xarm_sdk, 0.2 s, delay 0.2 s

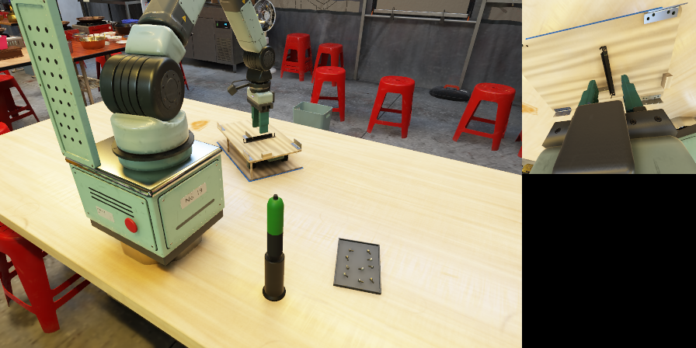R 474 17 118, 0 0 -100, -53 -85 0, 44. Camera -430 -567 579, 72 46 -51, 54 -84 -1
arm.set_servo_cartesian([474.0, 17.2, 117.8, -180.0, -0.2, -32.3])
arm.set_gripper_position(399)

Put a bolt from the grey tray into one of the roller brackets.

arm.set_servo_cartesian([441.3, -21.9, 131.9, -179.9, -0.3, -35.6])
